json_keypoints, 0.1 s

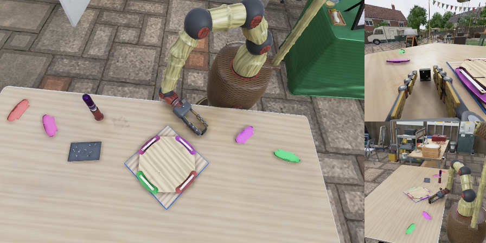R 414 -244 33, 62 76 -19, 77 -64 0, 48. Base. Camera 851 -392 959, -45 4 -89, -7 99 8
{"arm": {"points": [338.6, -335.0, 56.6, 387.5, -222.7, 33.6, 439.7, -265.8, 33.3]}, "base": [0.0, 0.0, 0.000]}

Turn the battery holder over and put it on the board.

{"arm": {"points": [338.5, -334.8, 57.0, 397.5, -230.7, 33.8, 429.6, -257.3, 33.7]}}
